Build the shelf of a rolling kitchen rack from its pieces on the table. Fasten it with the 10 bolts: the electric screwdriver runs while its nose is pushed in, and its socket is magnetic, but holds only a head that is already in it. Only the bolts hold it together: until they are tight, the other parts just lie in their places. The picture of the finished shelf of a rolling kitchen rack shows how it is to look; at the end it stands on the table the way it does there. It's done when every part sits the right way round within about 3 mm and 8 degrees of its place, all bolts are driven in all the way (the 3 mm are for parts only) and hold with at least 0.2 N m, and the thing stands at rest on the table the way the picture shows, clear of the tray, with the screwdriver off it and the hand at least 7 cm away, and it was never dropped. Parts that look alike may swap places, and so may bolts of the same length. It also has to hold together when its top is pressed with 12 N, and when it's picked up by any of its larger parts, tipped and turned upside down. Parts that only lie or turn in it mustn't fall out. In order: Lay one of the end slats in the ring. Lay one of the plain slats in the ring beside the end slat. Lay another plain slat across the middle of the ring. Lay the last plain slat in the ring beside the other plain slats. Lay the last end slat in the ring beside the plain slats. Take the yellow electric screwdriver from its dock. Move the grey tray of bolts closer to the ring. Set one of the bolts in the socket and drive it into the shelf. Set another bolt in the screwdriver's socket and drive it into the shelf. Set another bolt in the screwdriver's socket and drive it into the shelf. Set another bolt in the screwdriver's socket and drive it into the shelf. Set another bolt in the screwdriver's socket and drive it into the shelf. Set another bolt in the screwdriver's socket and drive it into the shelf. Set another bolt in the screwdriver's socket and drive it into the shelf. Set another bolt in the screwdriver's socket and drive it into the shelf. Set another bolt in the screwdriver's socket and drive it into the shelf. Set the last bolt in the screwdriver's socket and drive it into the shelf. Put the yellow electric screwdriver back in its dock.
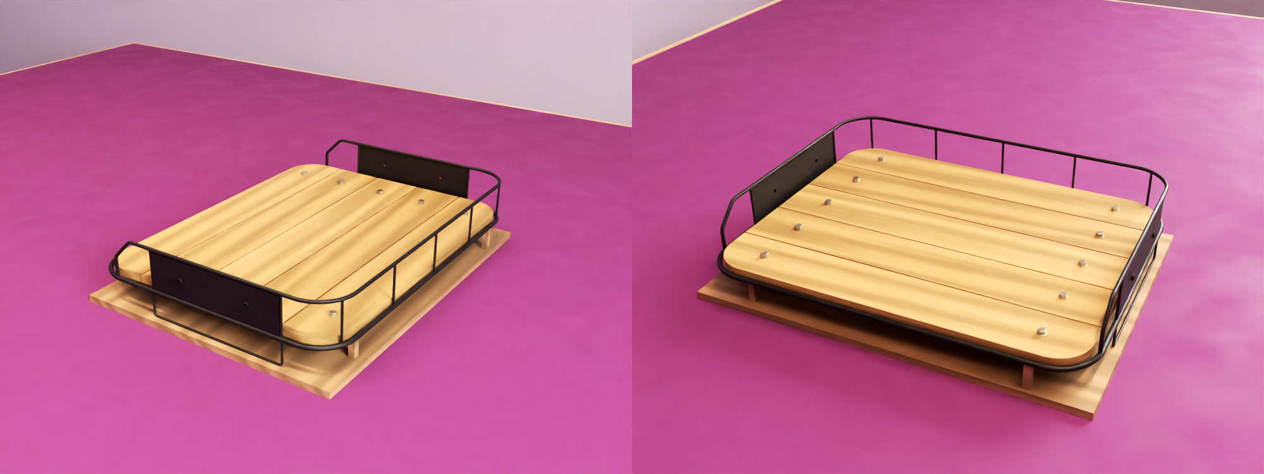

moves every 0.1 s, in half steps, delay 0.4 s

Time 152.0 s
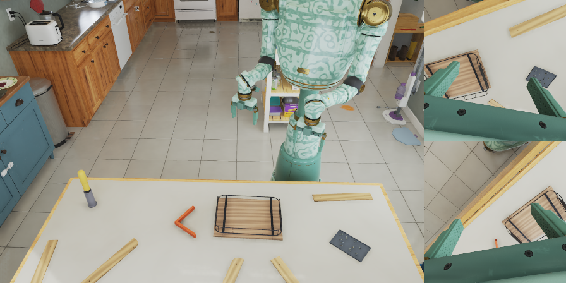C537 R535740598502600501583499444110e567696664 L601748551503600498584496446110e657694596

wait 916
R500498500
R497492490496500502500
R487474469489496505500e472498495
R477450445483492508500e444494492
R473428425477490510500e423486488
R478412417473488511500e403476486
R488402420473484511500e387462489
R498402438477480508500e374448491
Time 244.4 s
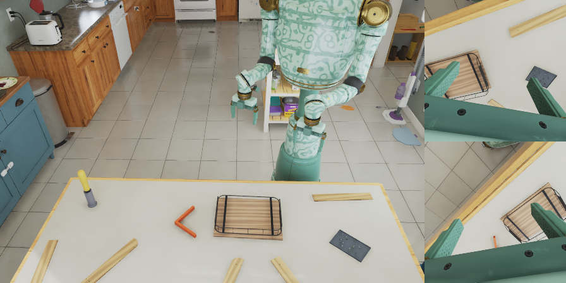C537 R534738595500600497584498446110e564696663 L601748551503600498584496446110e657694596

R504414464484482502500e369432499
R504434498494486499500e371416507
R497454532506490497500e378404518
R488472561517498494500e393398527
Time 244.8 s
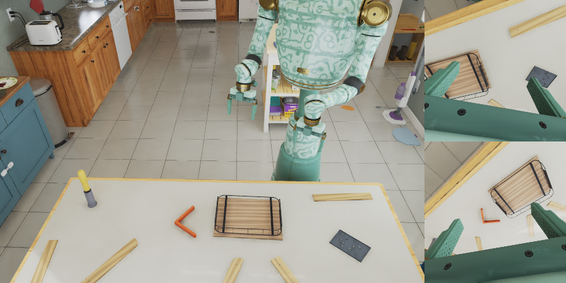C537 R529719578492597478589497454110e544690660 L601748551503600498584496446110e657694596

R480484582523508492500e410398537
R475492594525516490500e427404545
R474496596525520488500e445416547
R477496588525522488500e462430542
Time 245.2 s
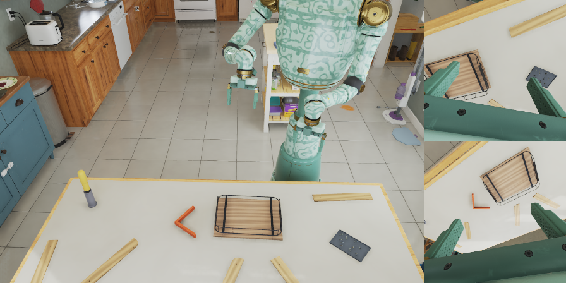C537 R530705575493596472593496464110e516673661 L601748551503600498584496446110e657694595

R483496571521520490500e475446534
R491496547513516493500
R496498524506508497500
hold
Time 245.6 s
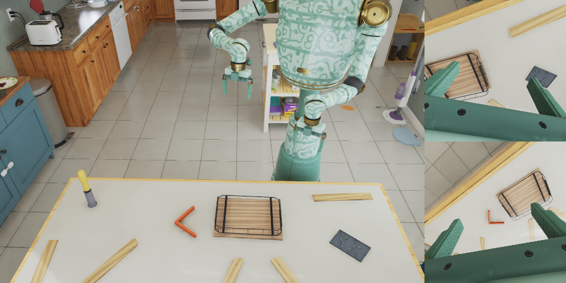C537 R524702595497599490589498455110e500652671 L601748551503600498584496446110e657694595

hold
hold
hold
hold
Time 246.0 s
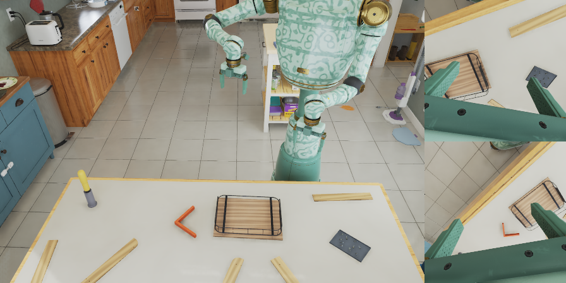C537 R521702606501600500583499445110e496645677 L601748551503600498584496446110e657694596

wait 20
L502500500
L505506494502504500500
L509514487504508502500e519496474
L520522476506510503500e532492457
L534530465508512503500e542488442
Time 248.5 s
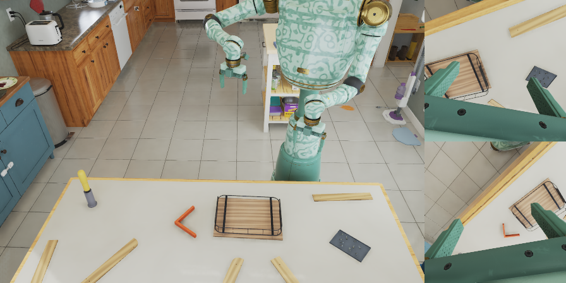C537 R521702606502600501583499445110e496645676 L601748551503600498584496446110e657694596

L551536453510514503500e553480431
L571534437512510505500e562470422
L594530421512502505500e573458417
L622522408510492503500e579448417
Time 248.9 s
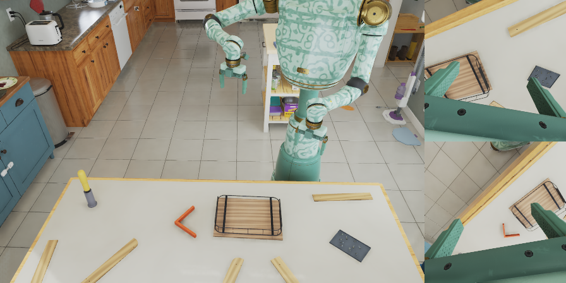C537 R521702606502600501583499445110e496645676 L603751548502600500581498442110e661694590

L651508393508478501500e584438424
L678492387504464496500e589430433
L700476389499454494500e590424447
L709460398495446491500e584422460
